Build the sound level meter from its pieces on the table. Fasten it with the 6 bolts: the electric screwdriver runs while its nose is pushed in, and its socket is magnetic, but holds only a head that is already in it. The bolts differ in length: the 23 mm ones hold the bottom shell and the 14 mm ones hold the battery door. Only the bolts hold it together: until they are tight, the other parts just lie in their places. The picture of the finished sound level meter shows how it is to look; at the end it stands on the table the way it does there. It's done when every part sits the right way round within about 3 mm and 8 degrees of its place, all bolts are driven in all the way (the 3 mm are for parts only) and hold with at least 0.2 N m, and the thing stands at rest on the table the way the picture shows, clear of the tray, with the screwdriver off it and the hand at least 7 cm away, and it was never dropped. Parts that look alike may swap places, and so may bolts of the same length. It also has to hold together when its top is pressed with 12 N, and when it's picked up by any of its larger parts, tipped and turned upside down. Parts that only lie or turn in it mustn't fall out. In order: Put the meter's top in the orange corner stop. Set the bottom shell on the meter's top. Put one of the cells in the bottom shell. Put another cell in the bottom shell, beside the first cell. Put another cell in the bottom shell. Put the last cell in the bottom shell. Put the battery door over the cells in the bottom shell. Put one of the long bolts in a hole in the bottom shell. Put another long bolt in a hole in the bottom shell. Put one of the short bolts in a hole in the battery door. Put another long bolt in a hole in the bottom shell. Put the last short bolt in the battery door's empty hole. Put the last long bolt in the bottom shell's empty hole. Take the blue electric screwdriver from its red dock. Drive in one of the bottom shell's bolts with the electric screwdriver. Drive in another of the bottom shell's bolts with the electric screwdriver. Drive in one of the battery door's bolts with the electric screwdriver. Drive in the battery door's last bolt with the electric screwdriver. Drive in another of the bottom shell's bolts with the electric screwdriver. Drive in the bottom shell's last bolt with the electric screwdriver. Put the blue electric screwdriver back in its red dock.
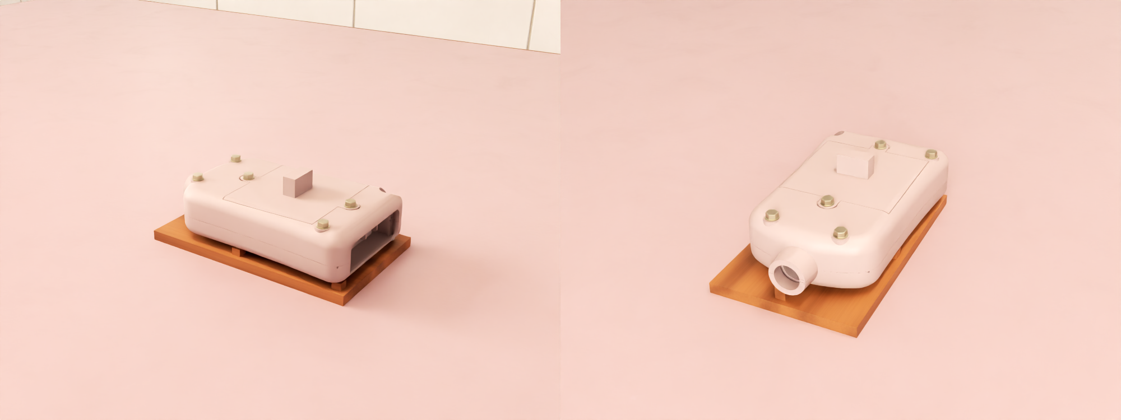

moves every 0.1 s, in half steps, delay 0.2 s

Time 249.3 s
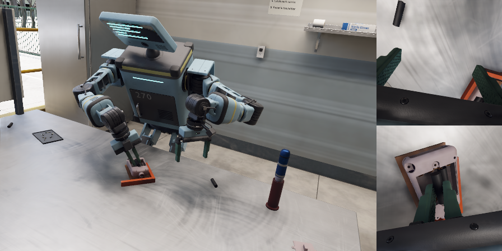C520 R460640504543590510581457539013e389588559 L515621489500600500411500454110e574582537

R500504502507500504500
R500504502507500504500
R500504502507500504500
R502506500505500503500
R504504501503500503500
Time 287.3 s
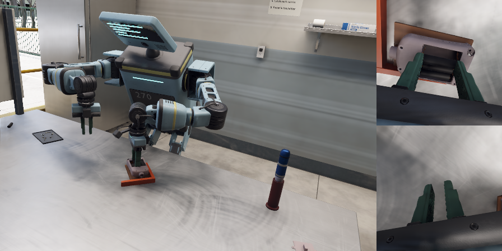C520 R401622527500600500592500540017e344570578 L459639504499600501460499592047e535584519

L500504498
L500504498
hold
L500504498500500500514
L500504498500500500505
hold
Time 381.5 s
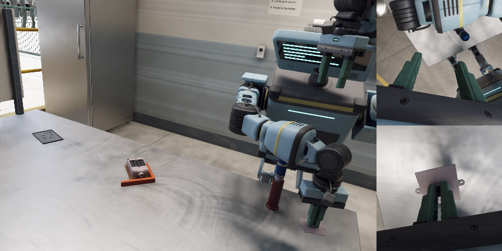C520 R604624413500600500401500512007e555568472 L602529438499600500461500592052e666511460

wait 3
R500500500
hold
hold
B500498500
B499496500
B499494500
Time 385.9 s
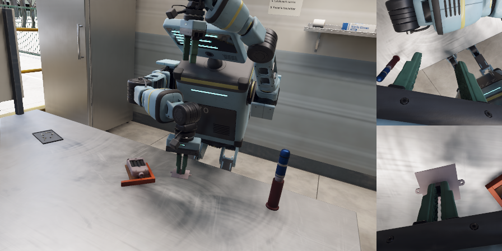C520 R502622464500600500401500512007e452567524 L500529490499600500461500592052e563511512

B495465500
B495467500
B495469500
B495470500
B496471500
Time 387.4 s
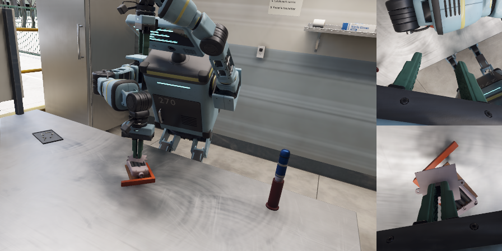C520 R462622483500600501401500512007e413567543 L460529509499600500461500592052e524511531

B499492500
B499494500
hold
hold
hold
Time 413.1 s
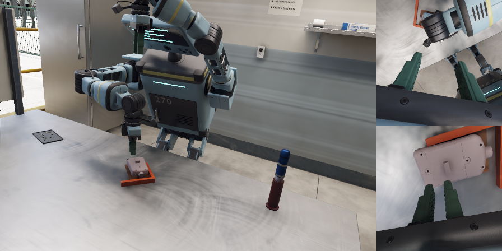C520 R450629509501600503530503405016e388569554 L456529511499600500461500592052e521511533

R406488539510522494500
R403490540509524496500e431492563
R403490540509524498500
R405490541508524500500
R405494543508524500504
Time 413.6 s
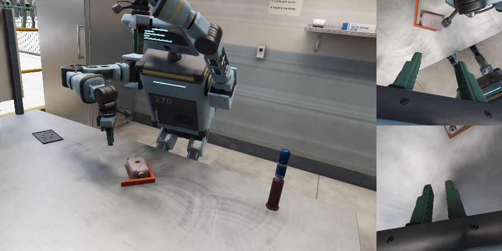C520 R424626520507599509509508401020e367568571 L456529511499600500461500592052e521511533

R405496543506524499500
R405498543506524501500
R406500545505524503500e461494573
R406504545503524505500
R406504545501524506500
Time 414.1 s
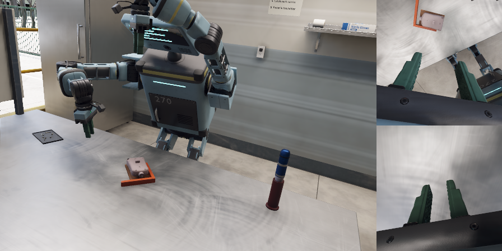C520 R396625533510599513484514402024e354568592 L456529511499600500461500592052e521511533

R406506545501524506500
R406510547501524506500
R406510547500524508505e484496572
R406512547498524508500 Le502498498
R408514547498524508497
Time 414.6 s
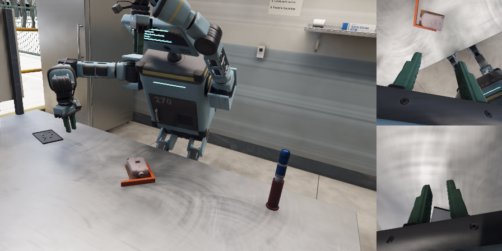C520 R372627544507599511463513408029e348568612 L456529511499600500461500592052e520512533

R408518547498526510500
R410520548496526509500
R408516547494524509500
R410520548494524509500
R421526542496522509500
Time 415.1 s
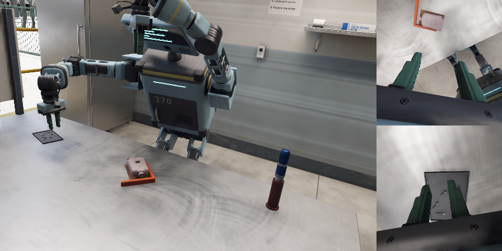C520 R347631557501600506442506419026e347568631 L456529511499600500461500592052e521511533

R437532533496516507500
R458536522497510505500
R477538513499506504500
R490532506
R498522502
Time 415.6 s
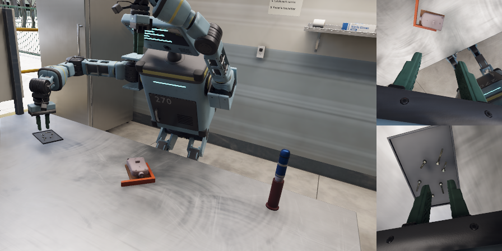C520 R332640565496600504431500428026e348570638 L456529511499600500461500592052e521511533

hold
R500502498
hold
hold
hold
hold
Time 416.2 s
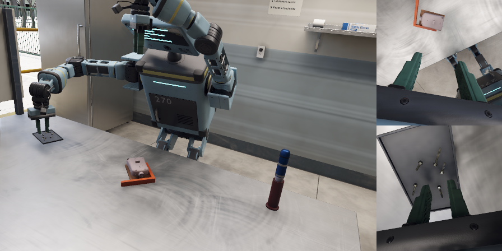C520 R332643565496600504431500428026e348570637 L456529511499600500461500592052e521511533

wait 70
R500502500500500500495
R500506502
R499512504500500500494
R499518504
R502520502498498500500
R502516500
R500512502
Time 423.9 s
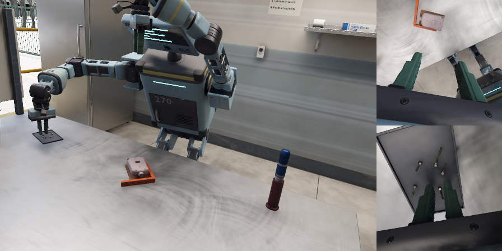C520 R332647566496600503431500427015e348571637 L456529511499600500461500592052e521511533

R500508500
R500506500
hold
hold
hold
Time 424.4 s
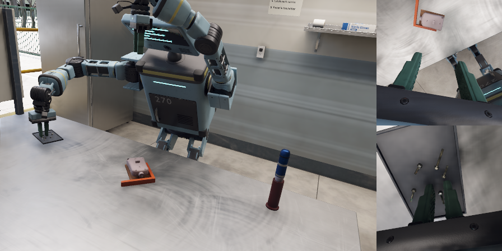C520 R332648566496600503432500427015e348571637 L456529511499600500461500592052e521511533

hold
hold
R500504500500500500485
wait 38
R500496500
R500488500
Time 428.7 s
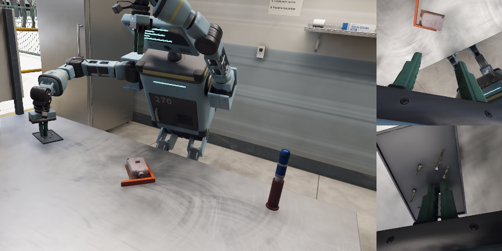C520 R332648566496600503432500427006e348571637 L456529511499600500461500592052e521511533

R502472498
R509458496500498498500
R525450487502494492500
R542452476503492486500
R566460467504488480500
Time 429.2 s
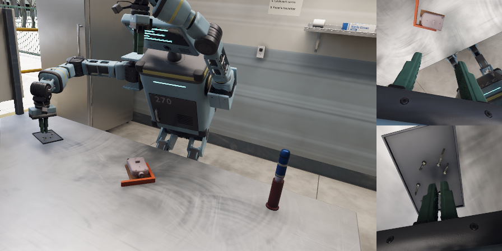C520 R334640565499600503433501426006e348570638 L456529511499600500461500592052e521511533

R584468461504484474500
R593474459502482470500e496494454
R598476456503482468500
R598480454501482469500
R600486456501482469500
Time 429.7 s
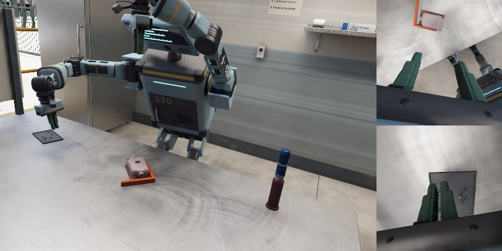C520 R357631554521597507447518417006e347569627 L456529511499600500461500592052e521511533

R598486454499482467500
R598486454497484467500
R598486454497484467500e508506442
R600486452497484469500
R600486452495484468500
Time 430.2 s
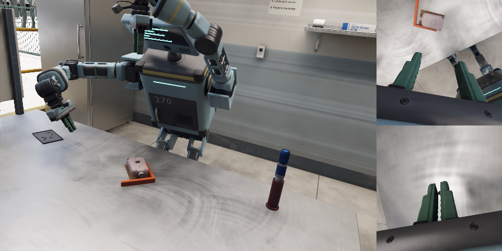C520 R384627542548587512469530410006e348571611 L456529511500600500461500592052e521511533

R600488452493486468500
R599490452493486466500e521520441
R597492451491486465500
R596492453491488467500
R598492456491490467500
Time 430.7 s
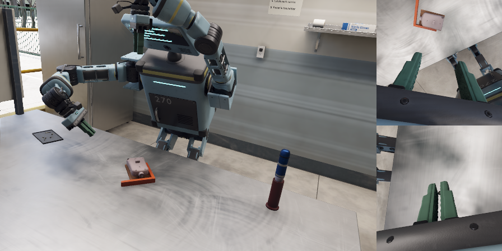C520 R411623529570569517492530405006e354576594 L456529511499600500461500592052e521511533

R598494454491490467500
R597498451489490467500e544538440
R597500451489490467500
R596500453489492467500
R594500453487494466500
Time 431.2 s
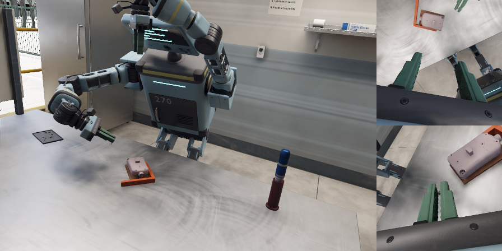C520 R438622516586547520511521403006e365587578 L456529511499600500461500592052e521511533

R592500453487496466500
R590506454488496469500e572544452
R585512459488496471500
R566518469491498477500
R546520477493500484500
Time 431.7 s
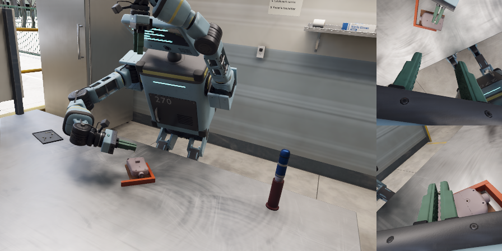C520 R463623504596521521520505402006e385600564 L456529511499600500461500592052e520511533

R525518487496500491500
R511516496499500496500
R502510498
hold
hold
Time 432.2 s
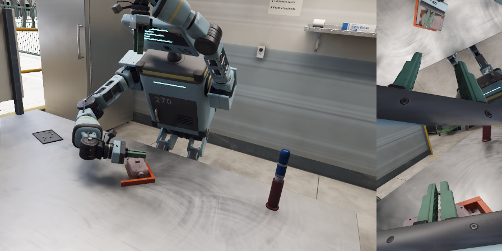C520 R470627500597513521521500402006e393605561 L456529511499600500461500592052e520511533

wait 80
R500500498
R502500492
R505500485
R507502477
R507504475
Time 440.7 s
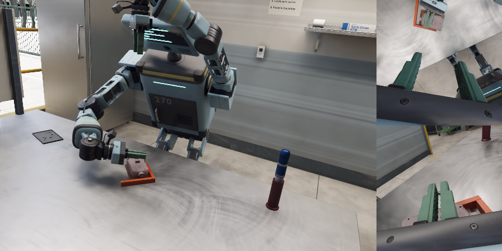C520 R470628499597513521521500402006e395605560 L456529511499600500461500592052e520511533

R507506477
R506510483
R502512492
R500512498
R498512500
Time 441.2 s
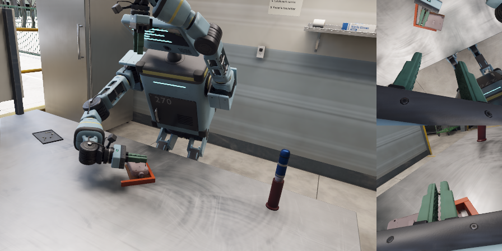C520 R472629494597513521521500402006e403603556 L456529511499600500461500592052e520511533

R500510500
R500508500
hold
R500504500
hold
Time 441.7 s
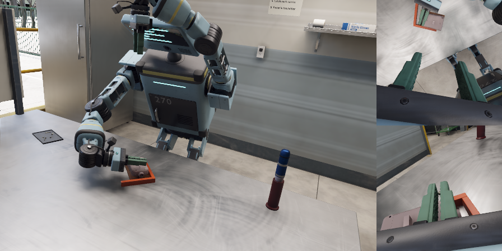C520 R471631494597513521521500402006e404604556 L456529511499600500461500592052e520511533

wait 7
R500502500
hold
R500502502
hold
R498502500
hold
hold
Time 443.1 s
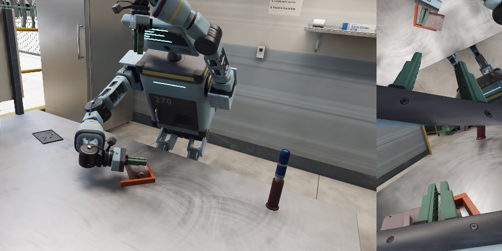C520 R471632494597513521521501402006e404604556 L456529511499600500461500592052e520511533

R500498498
R502498498
hold
R502500500
hold
R502502502
